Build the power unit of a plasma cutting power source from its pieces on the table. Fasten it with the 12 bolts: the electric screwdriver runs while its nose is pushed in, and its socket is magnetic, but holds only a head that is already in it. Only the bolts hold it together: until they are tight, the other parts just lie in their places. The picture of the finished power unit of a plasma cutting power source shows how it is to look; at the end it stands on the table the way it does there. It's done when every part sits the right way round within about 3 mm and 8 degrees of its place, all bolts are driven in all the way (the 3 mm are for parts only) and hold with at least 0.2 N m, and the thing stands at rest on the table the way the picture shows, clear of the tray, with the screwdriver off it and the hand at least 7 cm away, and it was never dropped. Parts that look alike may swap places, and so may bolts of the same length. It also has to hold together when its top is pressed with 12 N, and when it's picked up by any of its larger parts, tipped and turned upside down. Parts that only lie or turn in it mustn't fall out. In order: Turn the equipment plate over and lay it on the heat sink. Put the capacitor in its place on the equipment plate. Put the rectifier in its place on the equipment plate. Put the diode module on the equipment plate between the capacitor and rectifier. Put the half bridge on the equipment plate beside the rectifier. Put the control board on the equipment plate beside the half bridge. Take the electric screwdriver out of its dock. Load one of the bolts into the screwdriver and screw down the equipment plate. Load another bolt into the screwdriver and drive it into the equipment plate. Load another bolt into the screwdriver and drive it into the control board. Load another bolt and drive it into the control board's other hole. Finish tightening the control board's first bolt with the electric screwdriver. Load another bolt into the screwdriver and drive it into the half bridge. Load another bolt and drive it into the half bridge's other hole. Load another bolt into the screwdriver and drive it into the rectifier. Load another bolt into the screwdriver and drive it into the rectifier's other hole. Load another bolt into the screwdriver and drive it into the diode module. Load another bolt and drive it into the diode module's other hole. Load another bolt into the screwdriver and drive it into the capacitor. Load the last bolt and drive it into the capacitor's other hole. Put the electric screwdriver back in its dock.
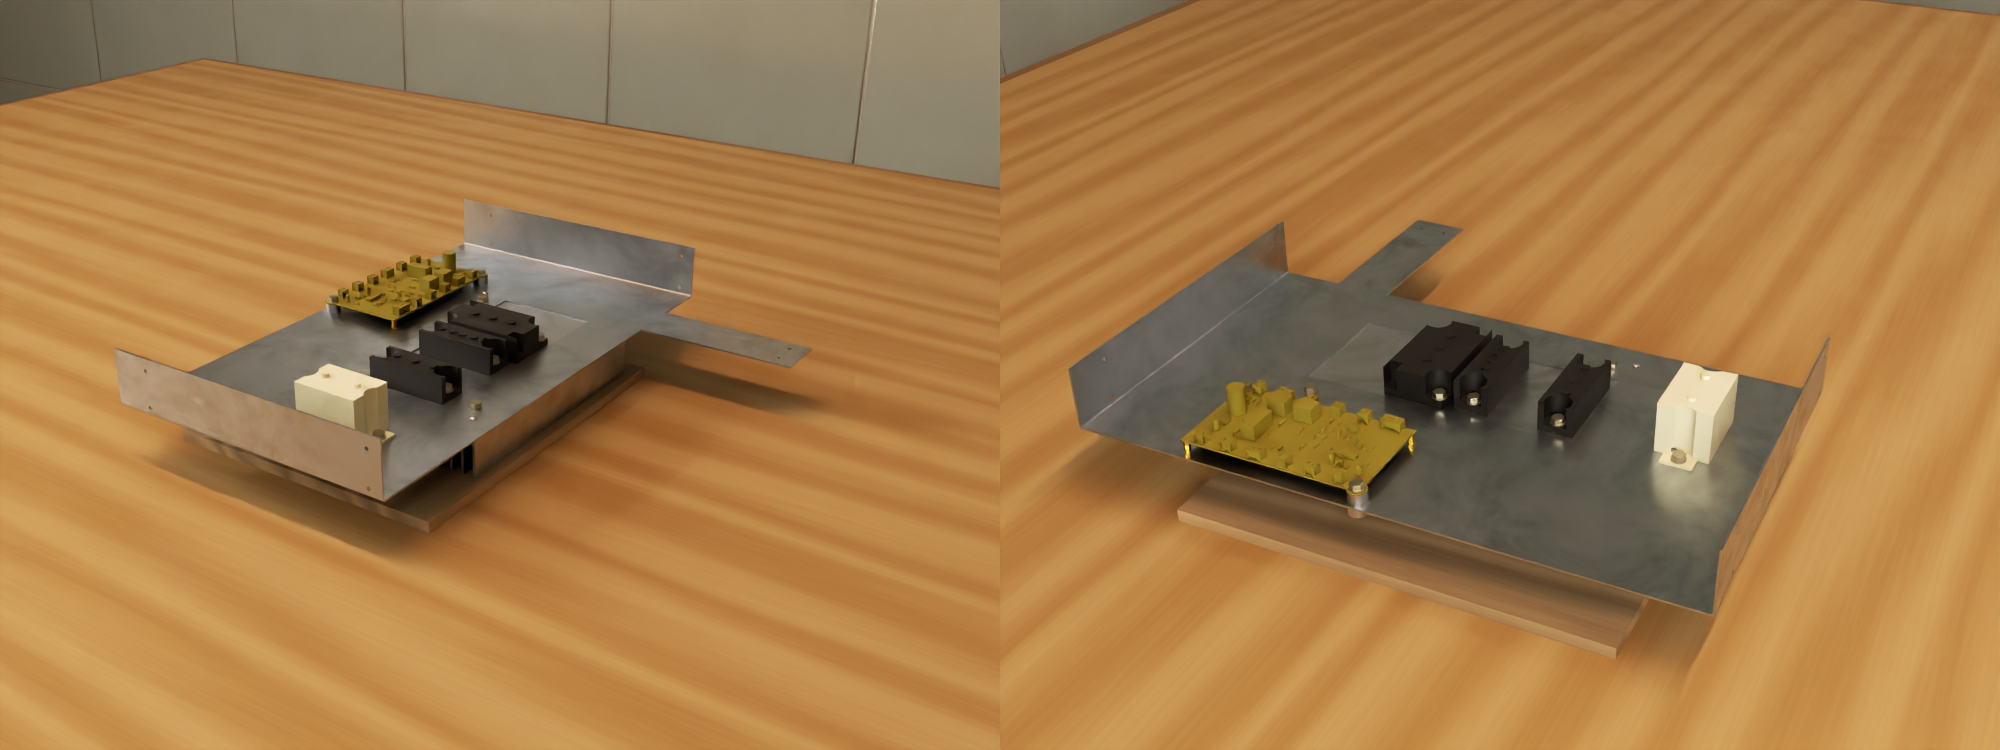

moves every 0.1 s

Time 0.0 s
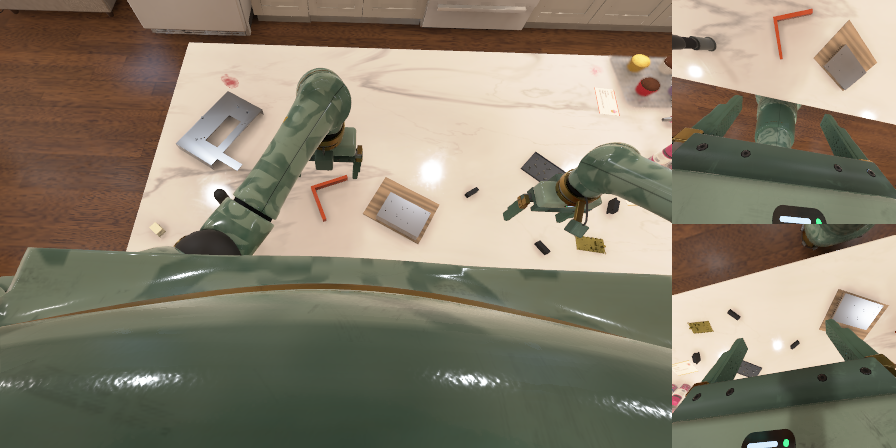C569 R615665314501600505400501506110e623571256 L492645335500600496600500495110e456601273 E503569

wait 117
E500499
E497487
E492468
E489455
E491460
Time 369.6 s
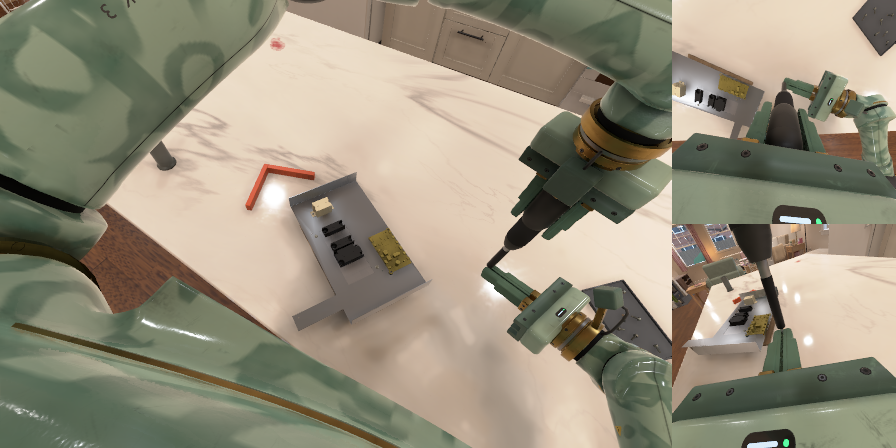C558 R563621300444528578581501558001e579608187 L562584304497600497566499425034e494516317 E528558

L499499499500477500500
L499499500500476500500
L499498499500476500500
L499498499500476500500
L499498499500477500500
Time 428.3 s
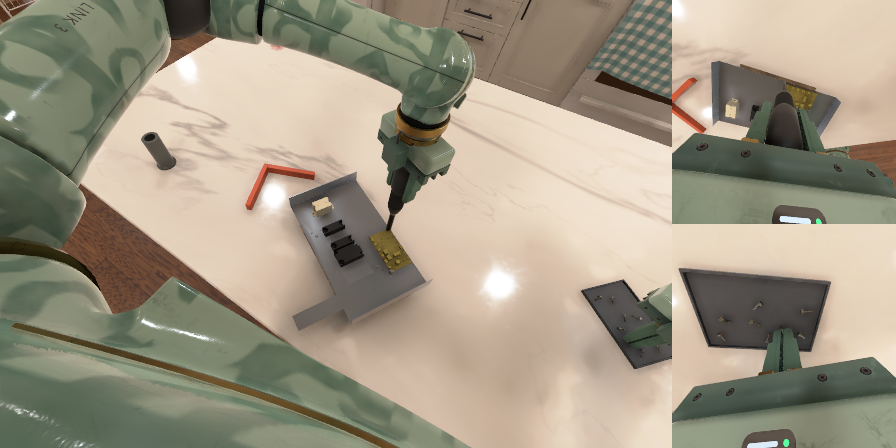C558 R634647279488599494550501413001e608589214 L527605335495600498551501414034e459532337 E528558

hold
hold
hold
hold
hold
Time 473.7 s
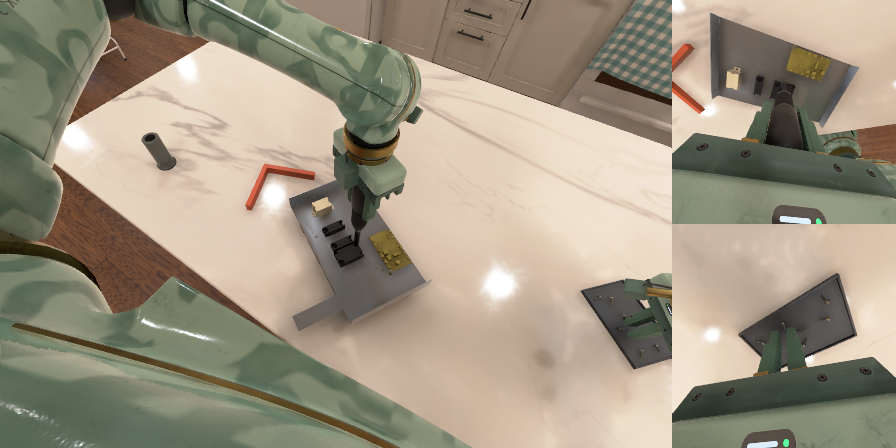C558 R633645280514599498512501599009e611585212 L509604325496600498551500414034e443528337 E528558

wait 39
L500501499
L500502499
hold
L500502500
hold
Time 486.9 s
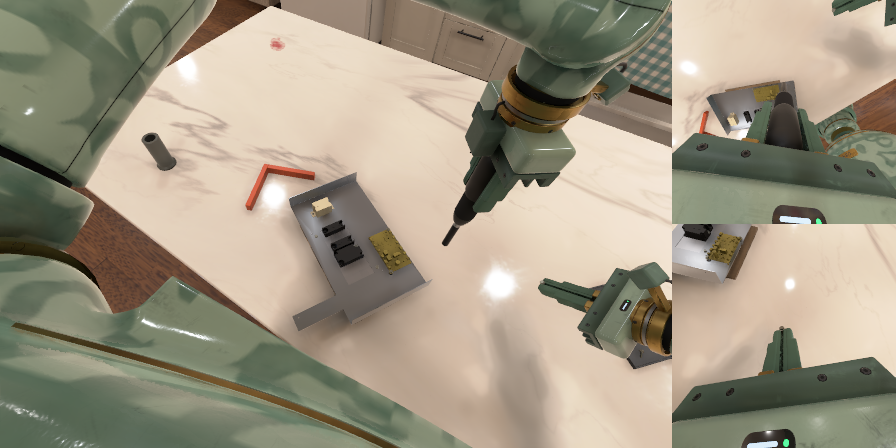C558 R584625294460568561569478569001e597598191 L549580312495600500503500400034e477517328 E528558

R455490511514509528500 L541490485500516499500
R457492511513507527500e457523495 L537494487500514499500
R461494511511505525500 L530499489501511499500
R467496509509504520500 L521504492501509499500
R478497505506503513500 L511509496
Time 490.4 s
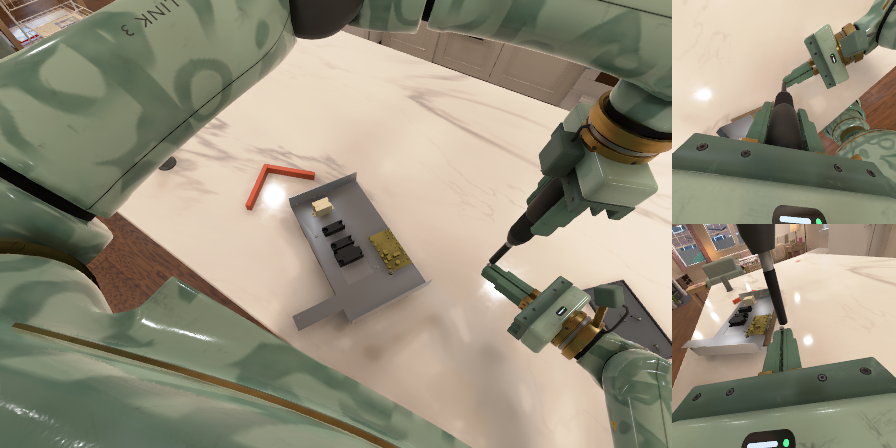C558 R563621300444529578581501558001e574609189 L565582305496600501480500402034e495523319 E528558

L497501497
L498501497
L499501499
L500501499
L500501500
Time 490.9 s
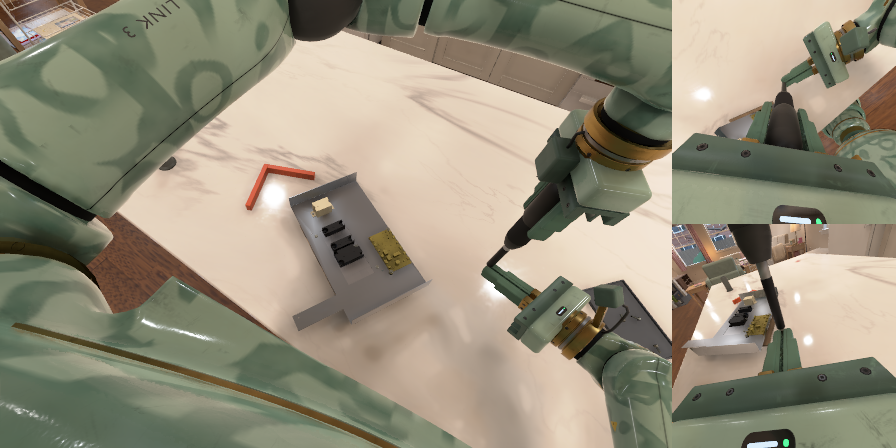C558 R563621300444529578581501558001e574609188 L565584304495600501480500402034e494524319 E528558

hold
L499500500
hold
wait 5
L500499499
hold
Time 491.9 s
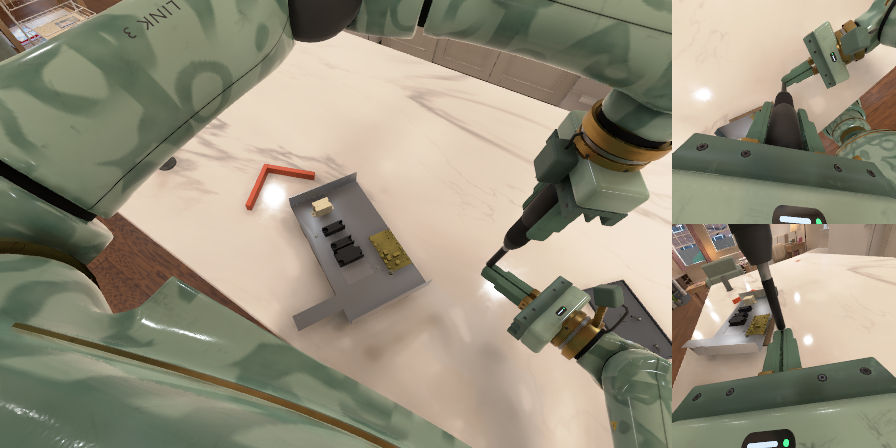C558 R563621300444529578581501558001e574609189 L565584304495600501480500402034e494524319 E528558

hold
hold
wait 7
L499499500500496500500
L499499500500487500500
L499499500500479500500
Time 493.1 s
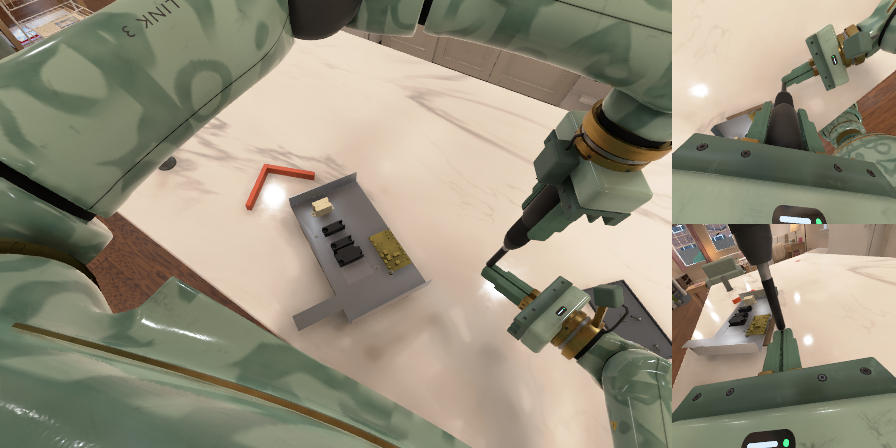C558 R563621300444529578581501558001e574609189 L565584305495600501489500401034e494523319 E528558

L499499500500476500500
L500498499500476500500
L500498500500476500500
L499498500500476500500
L499498500500476500500
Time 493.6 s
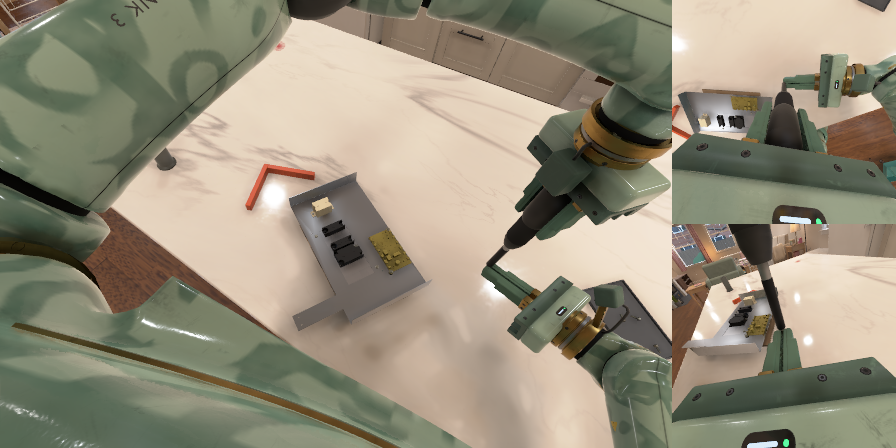C558 R563621300444529578581501558001e574609189 L563584305496600498534500406034e494519318 E528558

L499498500500477500500
L499499499500476500500
L499499499500476500500
L499498500500477500500
L499498500500477501500
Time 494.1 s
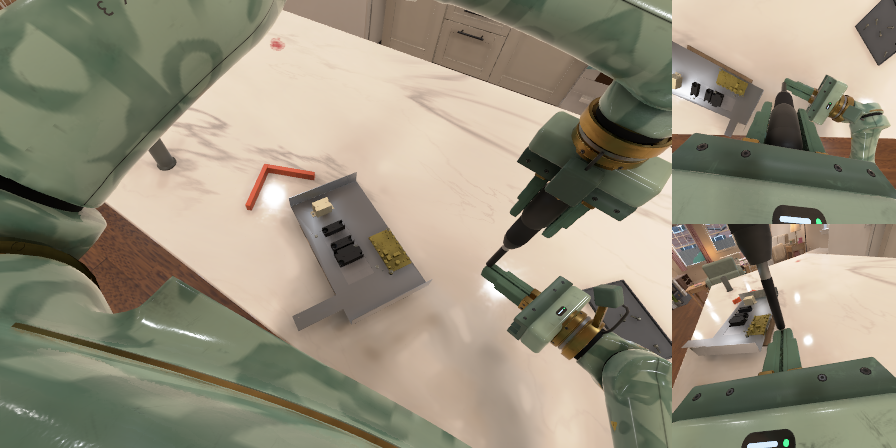C558 R563621300444529578581501558001e574609189 L562584304497600496572500431034e494515316 E528558

L500499499500477501500
L500499499500477500500
L499499500501476499500
L499499500501480499500
L499500499500489500500
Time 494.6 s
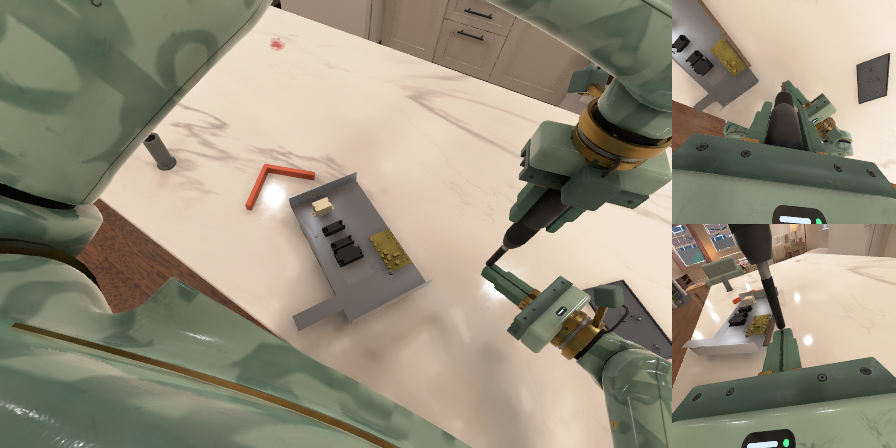C558 R563621300444529578581501558001e574609189 L561584304499600496594500467034e495510314 E528558

L500500499
hold
L499500500
hold
hold
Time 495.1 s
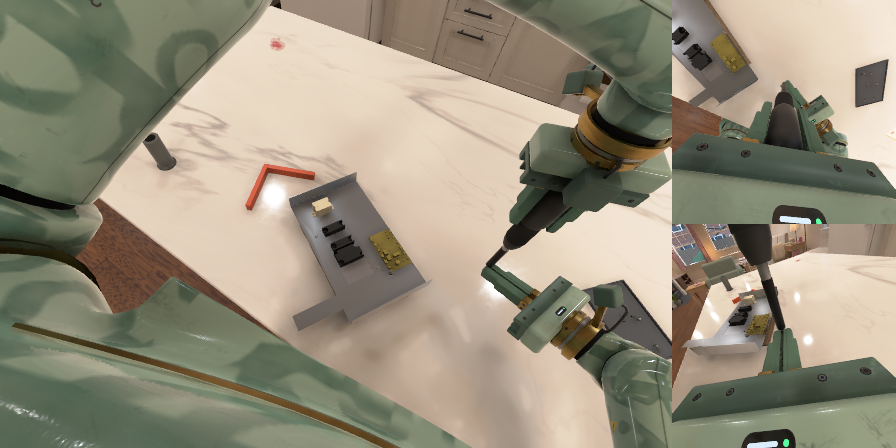C558 R563621300444529578581501558001e574609189 L561584303499600496595500470034e495510314 E528558

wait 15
L500499500
L500498499500501500500
L500497499500504500500
L500495500500508500500
L500496500500515500500
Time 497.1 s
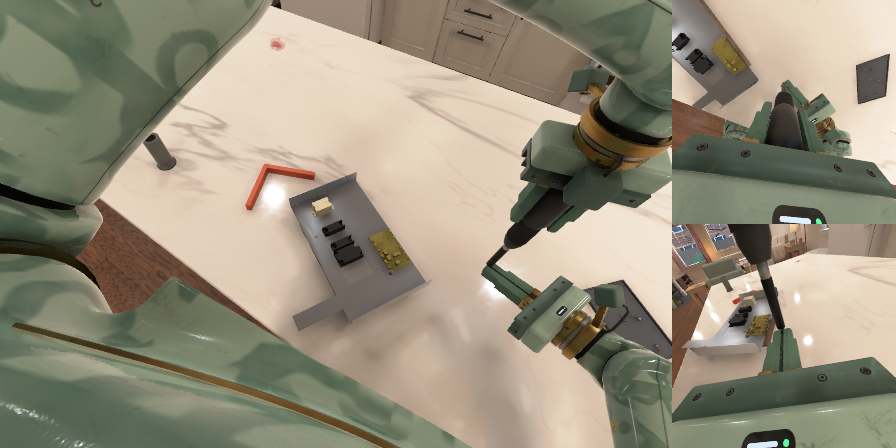C558 R563621300444529578581501558001e574609189 L561583304498600496593500464034e495511314 E528558

L500497500500522500500
L501497501500527500500
L501497501500529500500
L501498500500530500500
L501498501500531500500
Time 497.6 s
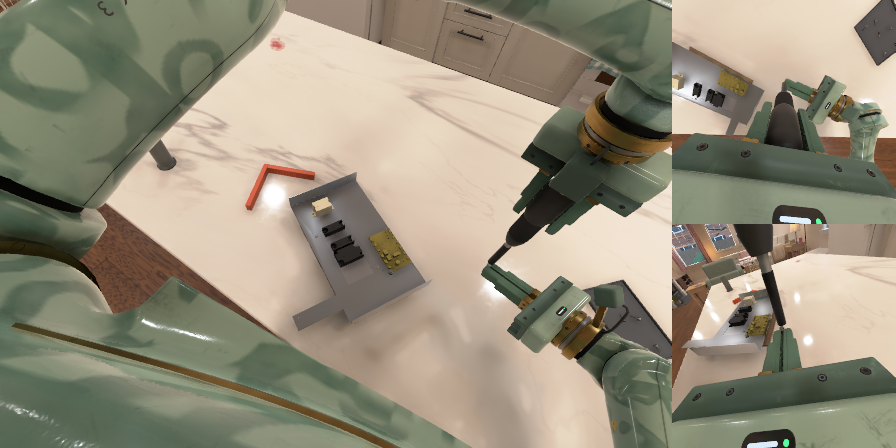C558 R563621300444529578581501558001e574609189 L563583305497600497564500423034e495516317 E528558

L501498501500531500500
L501498500500531500500
L500498500500531500500
L500498501500530500500
L501498501500528500500
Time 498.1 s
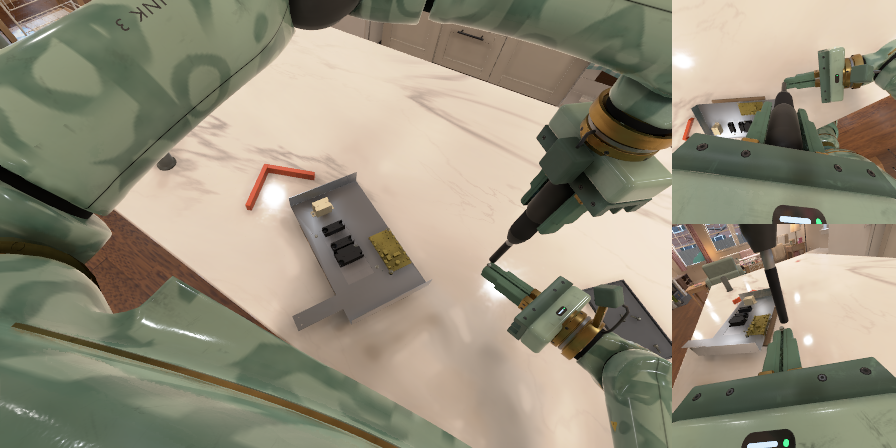C558 R563621300444529578581501558001e574609189 L565582306495600500510500401034e495522318 E528558

L501498500500525500500
L500498499501518499500
L499499499500511499500
L499499500500505500500
L500499500
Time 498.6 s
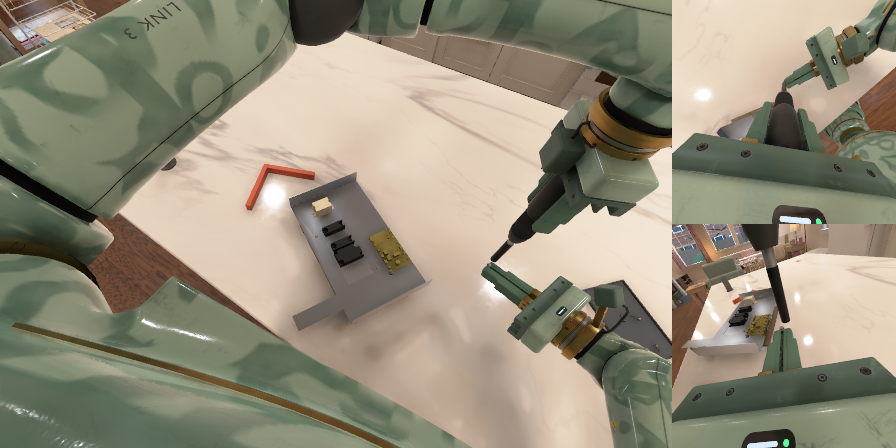C558 R563621300444529578581501558001e574609188 L566582306496600501480500402034e494525319 E528558

hold
L500498499500500500500
hold
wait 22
L499499499
L498499498
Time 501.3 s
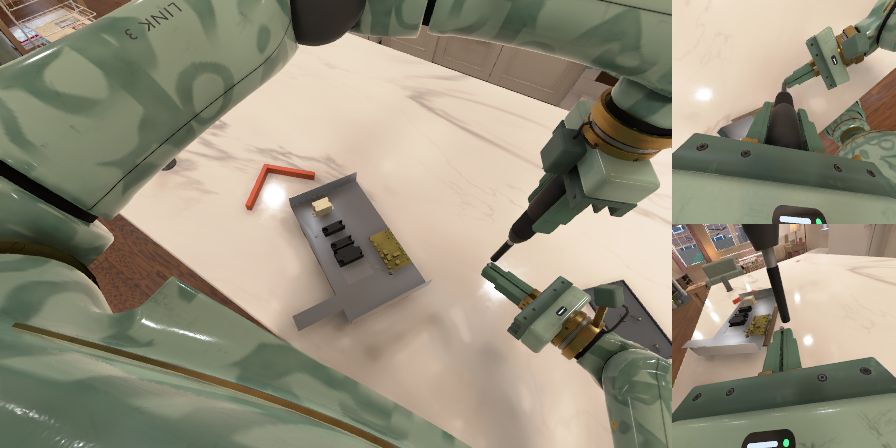C558 R563621300444529578581501558001e574609189 L566582306496600501480500402034e495525319 E528558

L497500497
L497500497
L497501497
L498501497
L499501498
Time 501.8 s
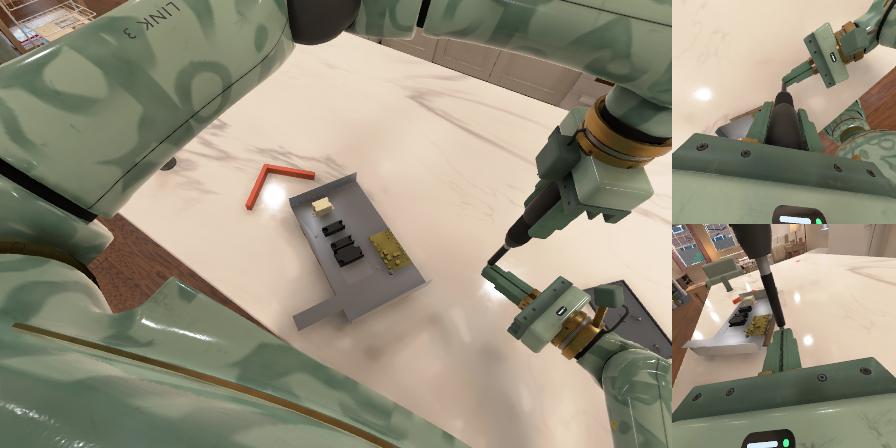C558 R563621300444529578581501558001e574609189 L565583304496600501480500402034e494525320 E528558

L499501499
hold
L499500500
L500500499
L500500499
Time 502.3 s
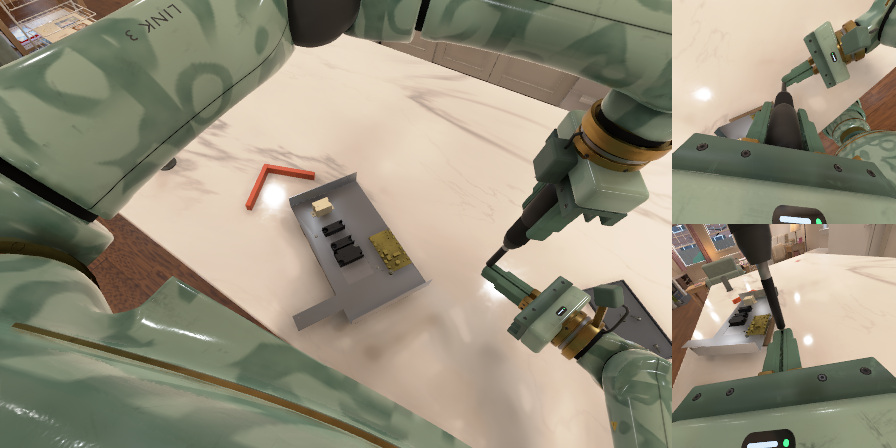C558 R563621300444529578581501558001e574609188 L565584304496600501480500402034e494525320 E528558

hold
hold
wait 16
L499500500500495500500
L499500500500485500500
L499499500500478500500
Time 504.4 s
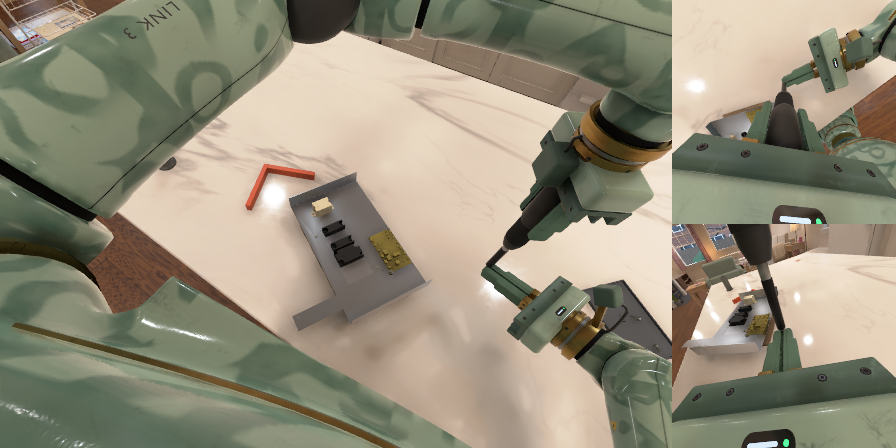C558 R563621300444529578581501558001e574609189 L564584305496600500495500400034e494525320 E528558

L500499500500476500500
L500500499500476500500
L500500499500477500500
L499499500500476500500
L499499500500476500500
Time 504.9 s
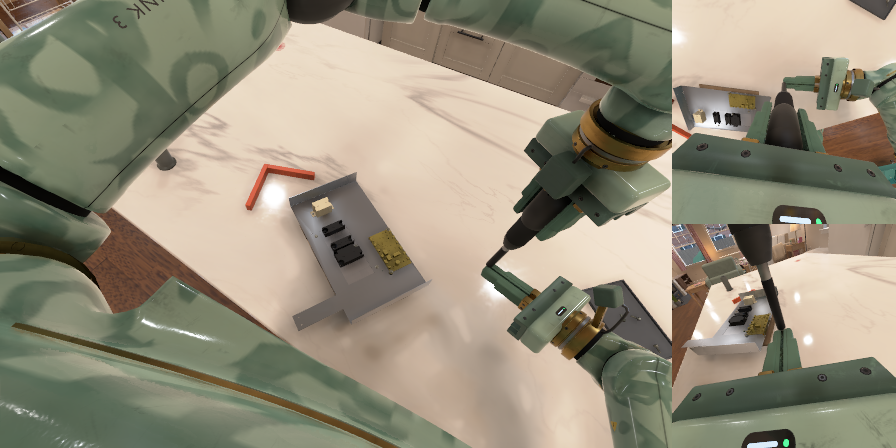C558 R563621300444529578581501558001e574609189 L563584305496600498540500408034e494520318 E528558

L500499500500476500500
L500499499501476500500
L500498499501477500500
L499498499500477500500
L499498500500476500500
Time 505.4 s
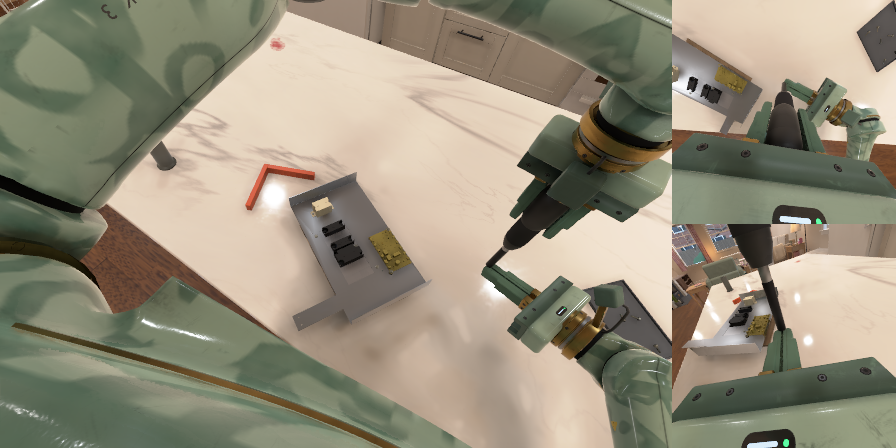C558 R563621300444529578581501558001e574609189 L562584304497600497576500435034e495516317 E528558

L499498500500476500500e501488495
Re497501500 L499498499500476500500
L499498499500476500500
L499499499500482500500
L500498500
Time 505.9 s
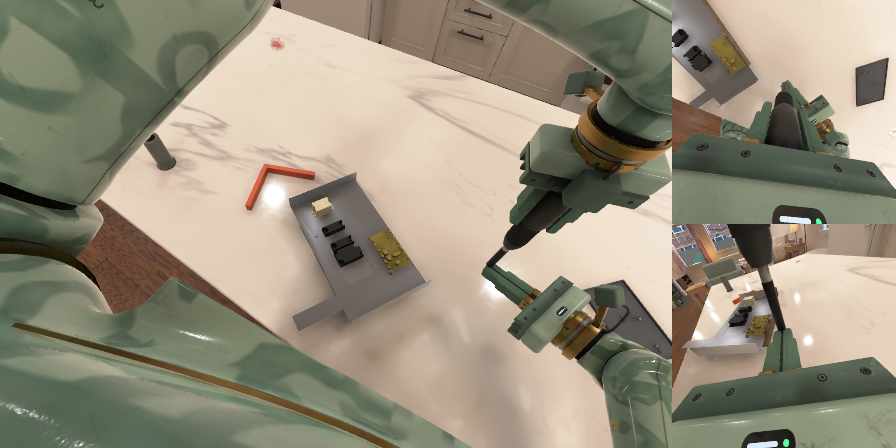C558 R563621300444529578581501558001e573610189 L561584303499600496595500470034e495511315 E528558

hold
L500499500500500501500
hold
L499499500500500500500
hold
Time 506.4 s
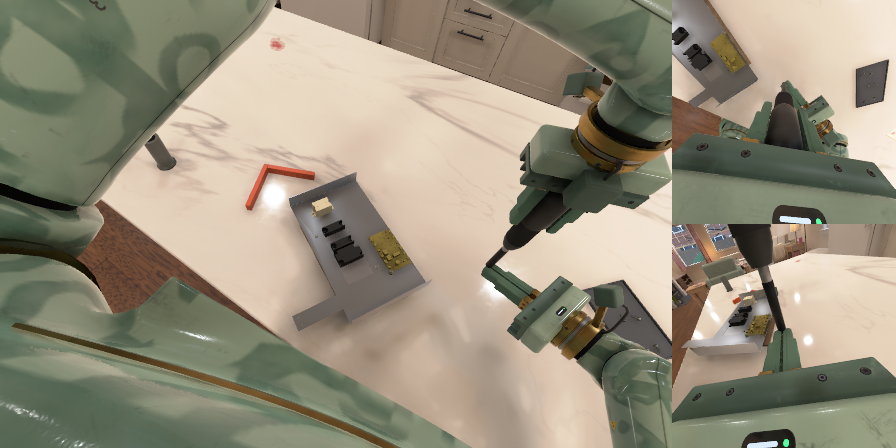C558 R563621300444529578581501558001e573610189 L561585303499600496595500470034e495511314 E528558

hold
hold
hold
hold
hold
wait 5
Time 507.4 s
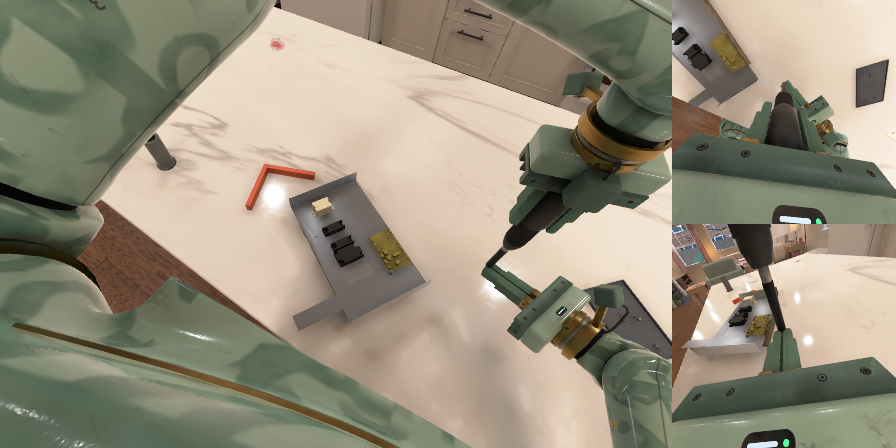C558 R563621300444529578581501558001e573610189 L561585303499600496595500470034e495511315 E528558

hold
hold
hold
hold
hold
hold
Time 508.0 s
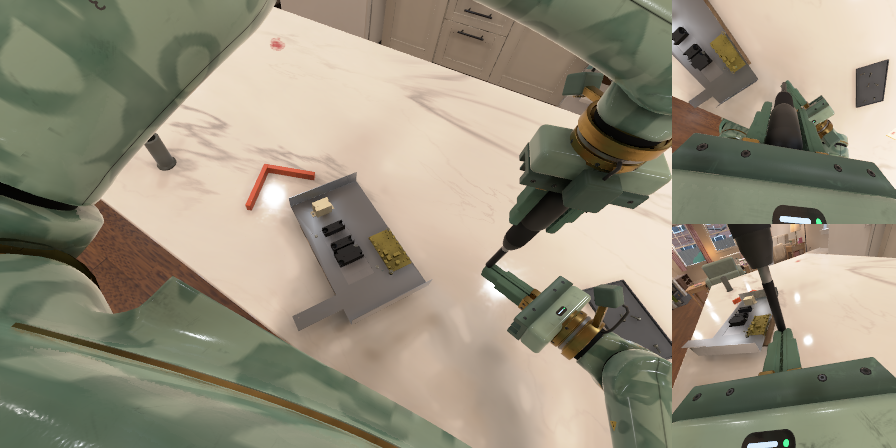C558 R563621300444529578581501558001e573610189 L561585303499600496595500470034e495511315 E528558

hold
hold
hold
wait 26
R500500500500500500514
R500500500500500500508
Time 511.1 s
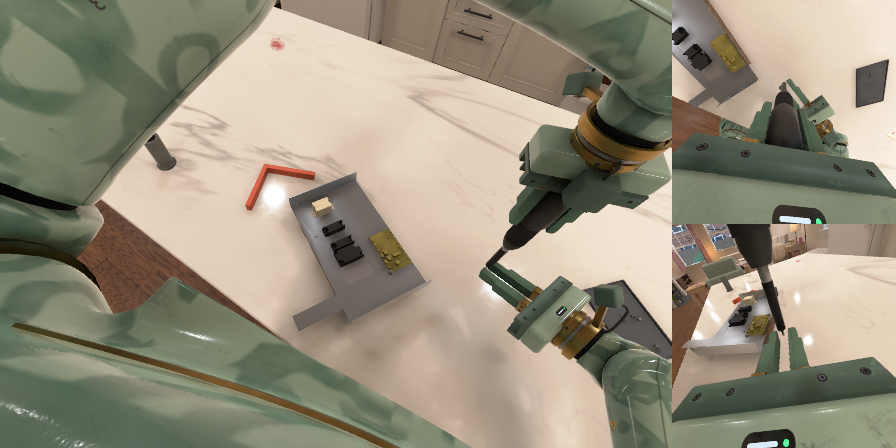C558 R563621300444529578581501558015e573610189 L561585303499600496595500470034e495511315 E528558

hold
hold
L500498499
L500496499
R499499499 L498493500
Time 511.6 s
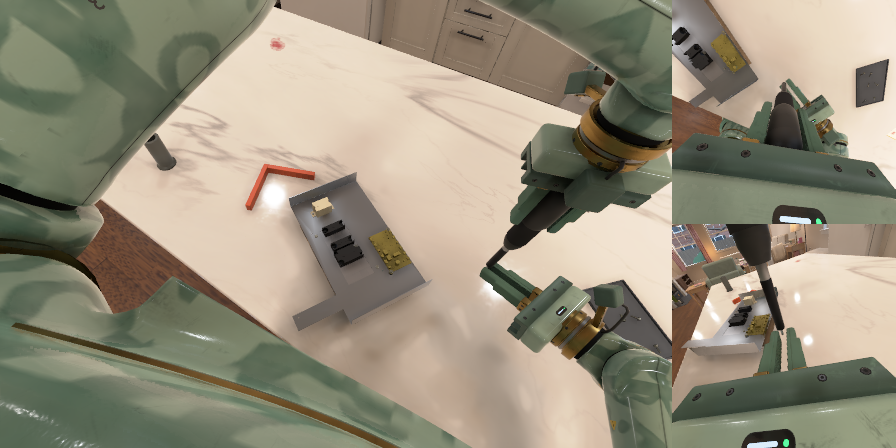C558 R563621300444529578581501558009e573610189 L561584303499600496595500470034e495511314 E528558

R500499498 L495489501500502500500
R502499496501500499500 L488487501500504500500
R504498494501499497500 L477489503500507500500
R508497492503497491500 L467493505500511500500
R513498492507494482500 L459497507500514500500
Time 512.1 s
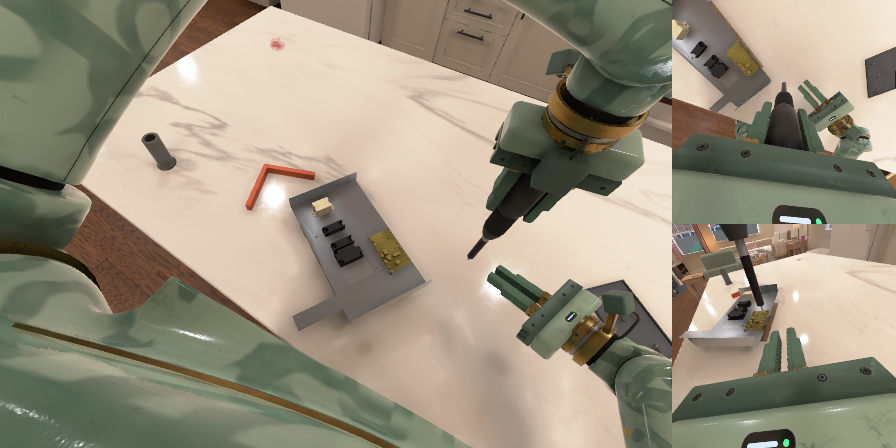C558 R565620297445531577579490560009e575609187 L550579306499600497590500457034e486507319 E528558

R516500493510490473500 L455501508500516501500e462495519
R517501495513487466500 L453503508500516501500
R518501497515484462500 L452505508499516501500
R518501497515482461500e515493507 L452507508499516501500
R519501497515480461500 L451510507500517501500
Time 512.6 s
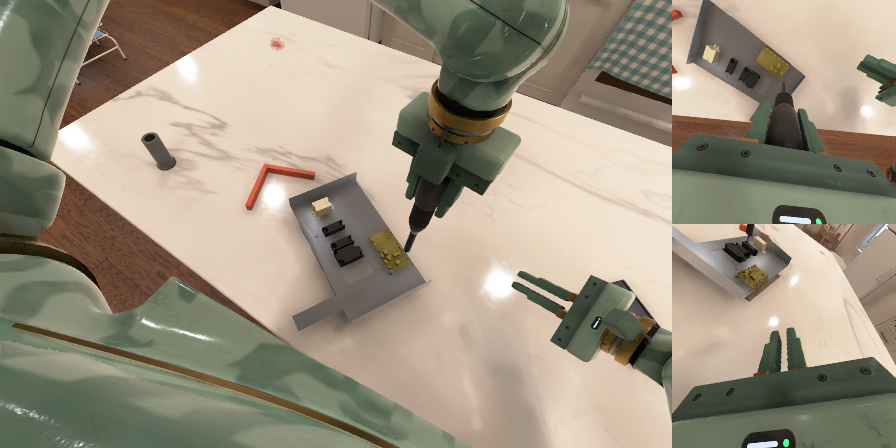C558 R575622294451548572533433567009e584606188 L525583311498600497573500432034e464507330 E528558

R519503496515478461500 L451512506500517501500
R520504496514477462500 L453515505500516501500
R520503497514475464500e515493509 L457519505500514501500
R519503497513473465500 L465521504500512501500
R520504497512471465500 L477522503500508501500
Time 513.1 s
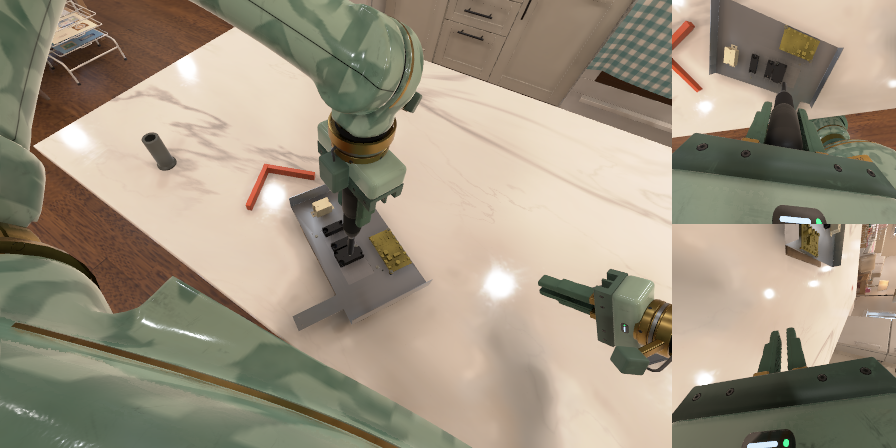C558 R588625293457563565451424542009e593601192 L504593314496600498553500415034e442516335 E528558

R520504496511470467500 L487521501500504501500
R520504496511469469500e512493510 L495517500
R519504496511467469500 L498512500500501500500
R519505496510466470500 L499507500
R520506496509464471500 L499503500
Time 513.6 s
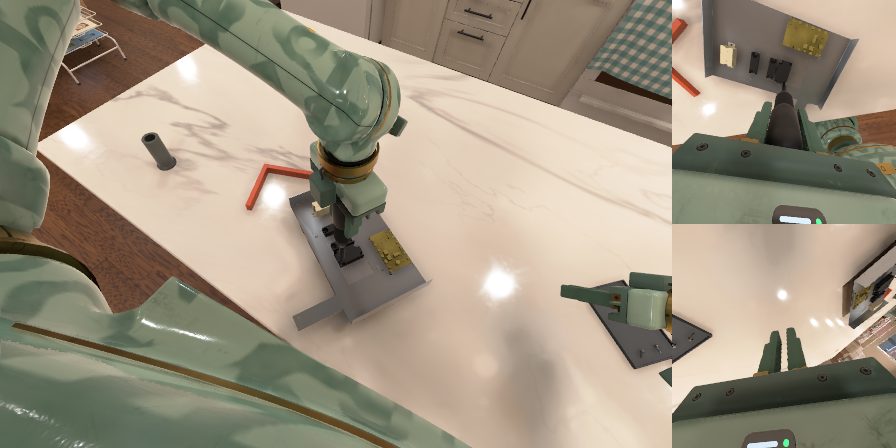C558 R600628291461576553408465482009e600597197 L501600315496600498550501414034e440522336 E528558

R520506496508464473500e508493512
R521505495507463474500 L500499499
R520505495506461475500
R521506495506459477500
R520506496505459479500e505495514
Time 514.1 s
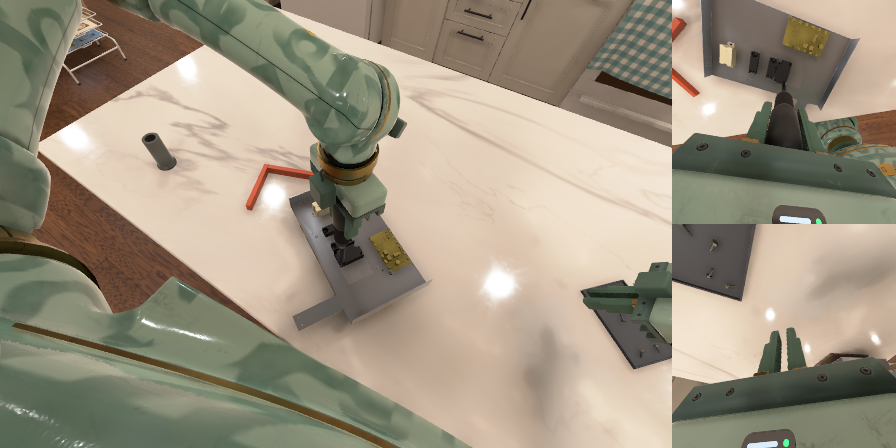C558 R612630291466587535440509420009e605592204 L501601315496600498550501414034e440522336 E528558

R520506496504459480500
R520506496502458481500
R521507495501456482500
R521507494501456485500e502496514
R521508494500456487500
